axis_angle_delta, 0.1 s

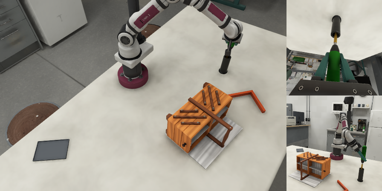R 372 355 191, -14 65 -75, -98 -21 0, 33. Camera 645 -603 921, -44 45 -78, 77 64 -6

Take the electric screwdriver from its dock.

position: 0.3 -0.1 3.9; rotation: 0.70 0.05 -0.71 0.7; gripper: 0.0
